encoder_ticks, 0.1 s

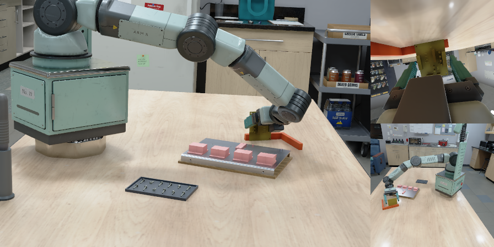R joints -39 92 26 41 32 77 53, 247 523 57, -81 38 -45, -42 -91 0, 86. Camera 1439 -890 502, -71 66 -24, 67 74 4
1607,3096,2344,2516,2414,2927,2654,86

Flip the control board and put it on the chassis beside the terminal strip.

1601,3117,2343,2488,2413,2934,2654,86
